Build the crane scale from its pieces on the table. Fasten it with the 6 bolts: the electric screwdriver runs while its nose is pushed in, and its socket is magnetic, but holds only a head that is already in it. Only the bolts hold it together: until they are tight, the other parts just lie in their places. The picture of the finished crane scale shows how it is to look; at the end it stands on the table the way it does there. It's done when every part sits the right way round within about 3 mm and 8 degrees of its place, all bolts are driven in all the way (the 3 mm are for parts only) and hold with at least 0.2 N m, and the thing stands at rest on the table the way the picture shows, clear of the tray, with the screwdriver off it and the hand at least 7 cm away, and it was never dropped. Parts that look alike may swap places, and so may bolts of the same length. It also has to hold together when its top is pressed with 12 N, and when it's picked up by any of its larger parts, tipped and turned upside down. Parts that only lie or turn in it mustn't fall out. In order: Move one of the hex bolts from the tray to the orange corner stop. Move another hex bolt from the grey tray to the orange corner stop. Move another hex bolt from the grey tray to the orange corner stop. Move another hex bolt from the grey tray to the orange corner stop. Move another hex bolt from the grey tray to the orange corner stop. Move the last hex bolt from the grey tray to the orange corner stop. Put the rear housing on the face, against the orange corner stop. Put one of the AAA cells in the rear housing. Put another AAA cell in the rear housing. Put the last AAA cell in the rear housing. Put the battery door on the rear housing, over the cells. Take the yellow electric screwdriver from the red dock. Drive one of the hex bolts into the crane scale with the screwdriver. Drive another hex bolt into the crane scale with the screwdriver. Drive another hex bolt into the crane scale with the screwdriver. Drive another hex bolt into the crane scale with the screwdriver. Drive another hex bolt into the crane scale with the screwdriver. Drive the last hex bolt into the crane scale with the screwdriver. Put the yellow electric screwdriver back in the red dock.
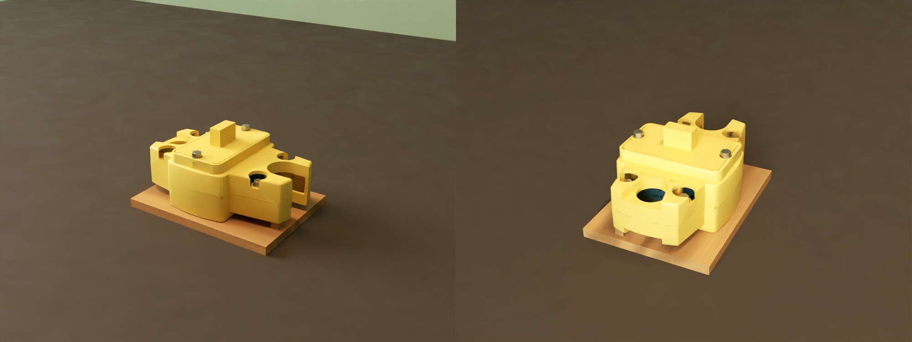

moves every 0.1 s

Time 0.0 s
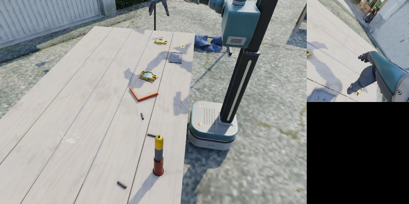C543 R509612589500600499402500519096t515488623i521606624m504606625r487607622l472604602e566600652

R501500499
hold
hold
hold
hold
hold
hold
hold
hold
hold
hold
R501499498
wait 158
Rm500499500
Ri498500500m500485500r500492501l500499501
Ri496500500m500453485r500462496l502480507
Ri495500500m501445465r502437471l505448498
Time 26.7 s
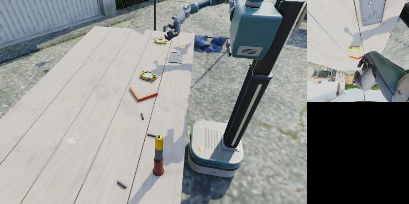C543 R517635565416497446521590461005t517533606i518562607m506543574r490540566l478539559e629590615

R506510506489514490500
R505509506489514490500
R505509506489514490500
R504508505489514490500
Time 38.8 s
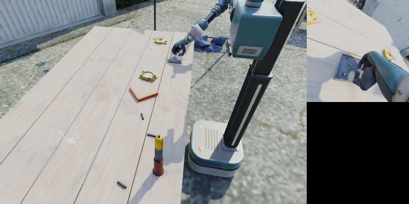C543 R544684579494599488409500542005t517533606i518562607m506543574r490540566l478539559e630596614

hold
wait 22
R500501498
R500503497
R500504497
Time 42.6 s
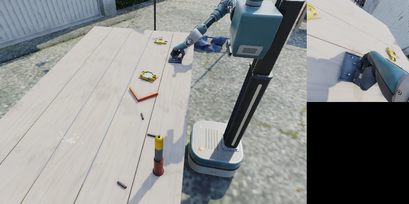C543 R543691577494599488410500543005t517533606i518561607m506543574r490540566l478539559e630604613

R501499499
hold
Rt500499501
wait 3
Rt500501500i500499500
Rt500505500i500495500
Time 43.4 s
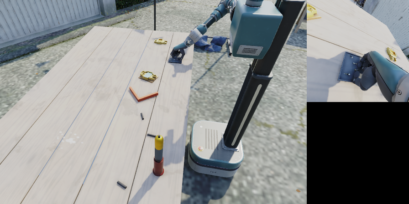C543 R543691577494599488410500543004t517533606i518561608m506543574r490540566l478539559e630604613

hold
Ri501495500
Ri501495500
Ri501495500
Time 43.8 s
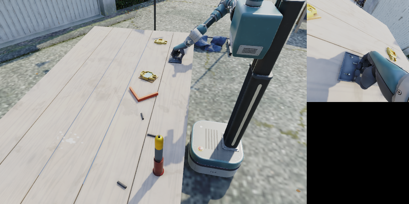C543 R543691577494599488410500543000t517538606i519555608m506543574r490540566l478539559e630604613

R500497499t500501500i500495500
Rt500502500
R500501499t500504500
R501503499t500504500
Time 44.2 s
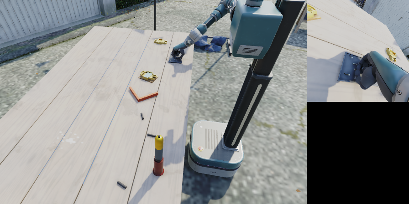C543 R543691577494599488410500543000t517539607i519552608m506543574r490540566l478539559e630604613

Rt500501499i500498499
Rm500500498r500501498l501500499
Rm500500497l501500498
R501500499r500501498
Rm500500498r500500498l500500498
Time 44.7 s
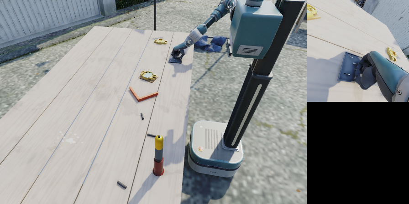C543 R543691577494599488410500543000t517538606i519552608m506544572r490541564l479539558e630604613

hold
Rm500500499
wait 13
R500499499
R500497499
R501494499
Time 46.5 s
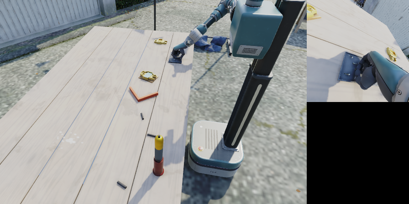C543 R543691577494599488410500543000t517538606i519551608m507544571r490540563l479539557e630604613

R501490499
R500488499
R500487499
R500489499
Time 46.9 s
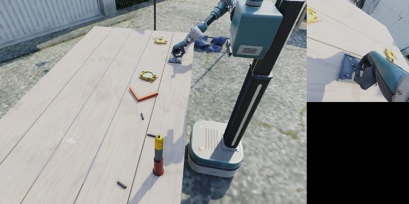C543 R543686577494599488410500543000t517538606i519551608m507544571r490540563l479539557e630600614

R501492498
hold
R500498499
R500499499t501501500
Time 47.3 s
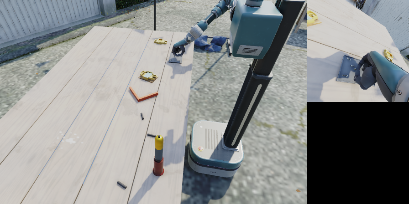C543 R543684577494599488410500543000t517538606i519551608m507544571r490540563l479539557e630599614

hold
hold
R501499499
hold
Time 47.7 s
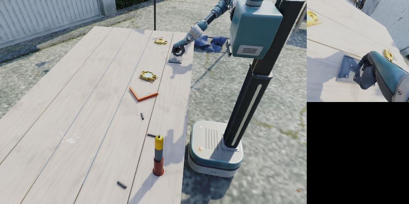C543 R543684577494599488410500543000t518538607i519551608m507544571r490540563l479539557e630599614

hold
Rt500501499
hold
hold
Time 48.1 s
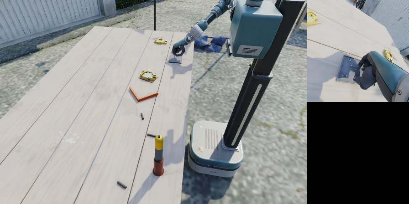C543 R543684577494599488410500543000t518538606i519551608m507544571r490540563l479539557e630599614

hold
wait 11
R500499497500499500500
R498497492500498500500
R494494484501496500500
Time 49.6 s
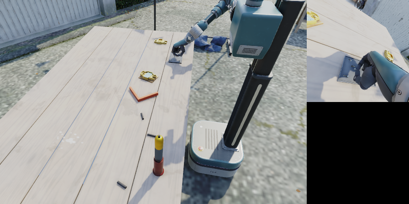C543 R543684576494599488409500541000t518538606i519551608m507544571r490540563l479539557e630599614

R488489471503493499500t499501500
R484485460504490499500i500498498
R481483452504488499500
R480484450504487499500
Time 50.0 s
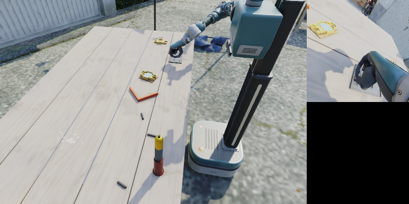C543 R536678560497600492404499528000t517538606i519551608m507544571r490540563l479539557e625613611

R479485448504486498500
R479486448504486499500
R479488449505486499500e456536477
R479492450505486500500i500499500
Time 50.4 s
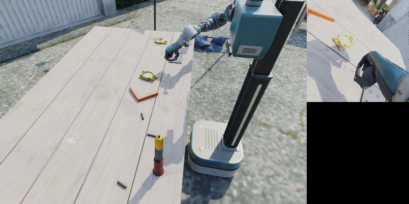C543 R528673540500600498400500509000t517538607i519550607m507543571r490540563l479539557e609631603

R479497449505486500500t501502499
R480501448504487500500
R480502447504486500500
R480501448505486501500e458514467
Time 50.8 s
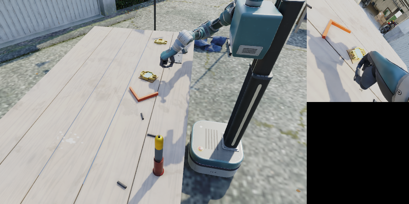C543 R519673520500600505401501489000t518539606i519550607m507543570r490540563l479539557e591642589

R479501448505486501500
R479501447505486501500
R480501446504486501500
R481502446504486502500
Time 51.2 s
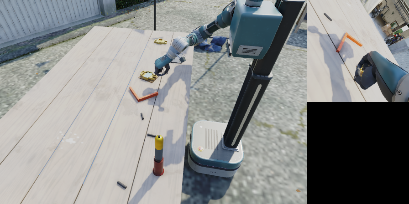C543 R510674499498599511404501470000t518539606i519550607m507543570r490540563l479539557e575645574

R482506447504487502500
R483510451503487502500e474499466
R486513460503489502500
R490514471502492502500
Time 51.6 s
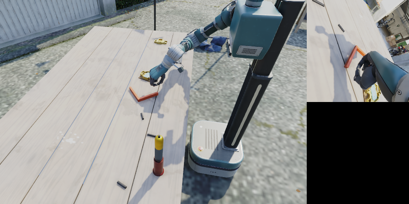C543 R503678481493599516411501455000t518539606i519550607m507543570r490540563l479539557e564645560

R495512483
R499508492500498501500
R500504498
hold
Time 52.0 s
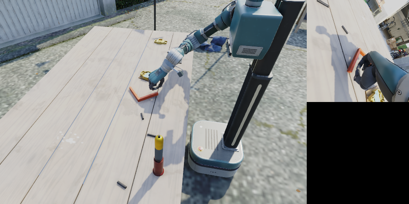C543 R502681478492598516412501453000t518539606i519550607m507543570r490540563l479539557e563646556

hold
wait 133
Rt500502499i500498499
R501497499t501507496i501494496m500500499r500501499
R502494499t501510494i502492495m500500498l500501499
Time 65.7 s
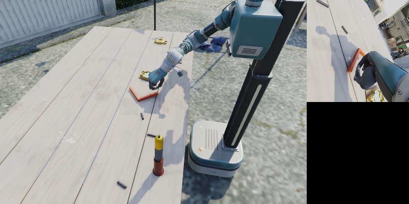C543 R502681478492598516412500453000t518540606i519550607m507543570r490541562l479539556e563646557

R504488503500501500500t501506496i501496497m500500499
R506484510500502500500t500499499i499504499m500500502r500500502l500500502
R508483523500503500500t500493502i499511501m500501503r500498503l500500502
R511484534501504500500t500492503i498511502m500501503r500499503
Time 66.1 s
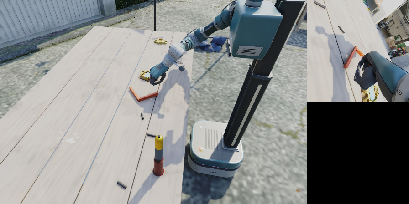C543 R505675484492598516411500455000t518537606i519557607m507544571r490540564l478540558e564645560

R515486543501505500500t500494501m500500502r500500502l500500502e515492536
R518488547501505500500
R517489550501506500500i500501500m499500501r500500501
R516489551501506500500m499500501l501499501
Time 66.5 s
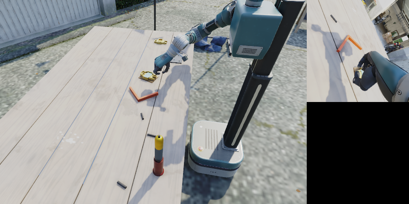C543 R511670504493598517407500462005t518533606i518561608m506544573r490540566l478540559e572642575

R515488550501506500500m500500501
R516490549501506499500
R517490549501506499500
R518488549501506500500e534475538
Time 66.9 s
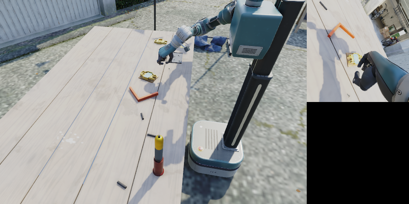C543 R518665524495598518405500470005t517532606i518562608m507544574r490540566l479539560e584637590

R518487550501505500500
R516487550501505500500
R516489550501506500500
R516488549501506500500
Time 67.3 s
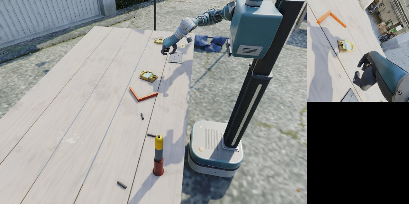C543 R524661545496598520403500478005t517532606i518562608m507544574r490540566l479539560e600624604

R516488546501506500500
R515489542501505500500
R511491532501504500500
R508494521
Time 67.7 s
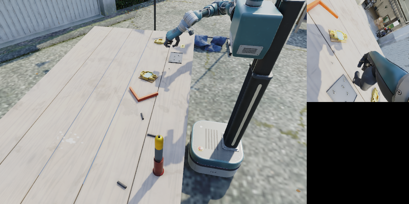C543 R529656561497598521401500484005t517532606i518562608m507544574r490540566l479539560e614610612

R504497509500501500500
R502499503
hold
hold
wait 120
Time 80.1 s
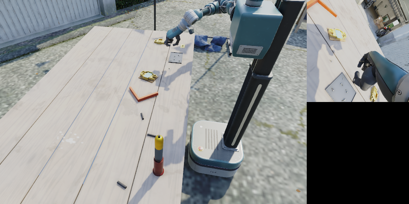C543 R530656563497598521401500484005t517532606i518562608m507544574r490540566l479539560e617607613

R501497498
R501495497500499500500
R501493497500496500500
R500494496499492500500
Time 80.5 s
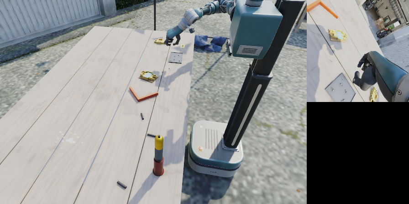C543 R530654562496598520402500481005t517532606i518562608m507544574r490540566l479539560e617606613

R500497496499487500500
R500502495498483499500
R500505494498481499500
R500506494497480499500
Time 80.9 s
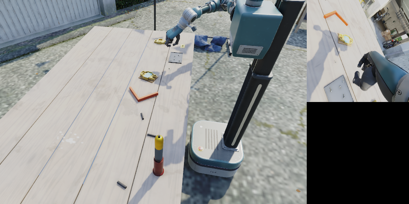C543 R530655560493598517409501458005t517532606i518562608m507544574r490540566l479539560e619603614

R500507494497480499500
R500508494498480499500
R500507494498479499500
R500506494498479499500
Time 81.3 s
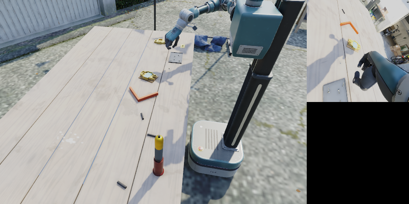C543 R530659558491599511425501434005t517532606i518562608m507544574r490540566l479539560e619602614

R501506494498480499500
R501507493498480498500
R500507493498479498500
R499507493499479498500
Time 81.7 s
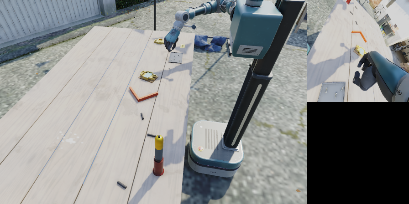C543 R529661555491599506446500416005t517532606i518562608m507544574r490540566l479539560e616605614

R500507494499480498500
R500507494499480498500
R500506495499479498500
R500506494500479498500
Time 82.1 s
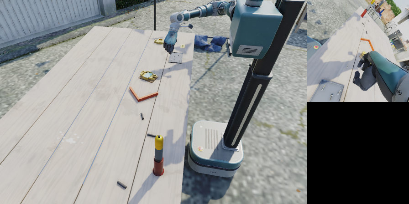C543 R529664554493600502473500404005t517532606i518562608m507544574r490540566l479539560e610611612

R499506494500480497500e480511494
R499507493500480497500
R499507494500480497500
R500507493500479498500
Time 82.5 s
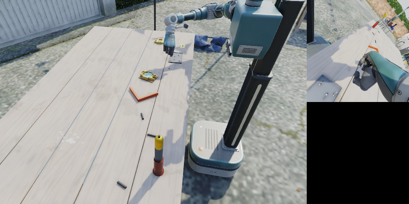C543 R529667551496600500500500400005t517532606i518562608m507544574r490540566l479539560e602616609

R499507494500480498500
R499507494501480497500
R500507494501480497500
R500507493501479498500
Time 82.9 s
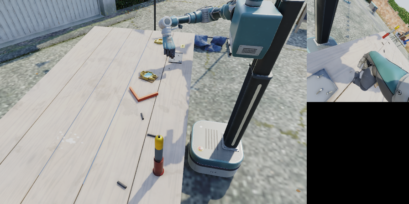C543 R529670549500600500529500404005t517532606i518562608m507544574r490540566l479539560e593620604

R500507493501480498500
R500507493501480498500
R500507493502480498500
R499507493502480498500
